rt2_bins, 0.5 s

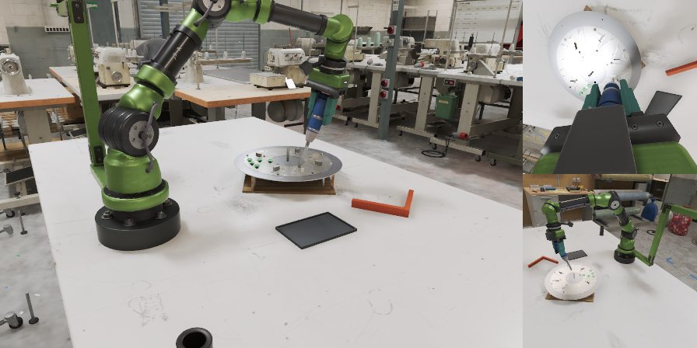R 493 9 189, -5 18 -98, 27 -94 -19, 37. Camera -172 -743 401, 51 79 -35, 84 -54 1

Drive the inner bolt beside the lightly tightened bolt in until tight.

0 113 133 133 120 104 128 254
